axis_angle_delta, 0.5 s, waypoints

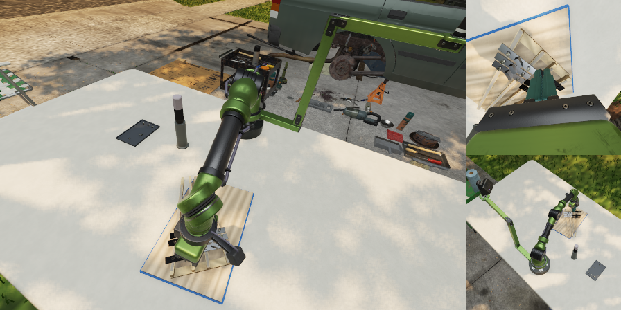R 573 145 51, 1 -8 -100, 99 11 0, 6. Camera 721 275 562, -66 -29 -69, -47 88 8

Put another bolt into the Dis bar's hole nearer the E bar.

position: 0.0 0.0 -0.4; gripper: 0.0
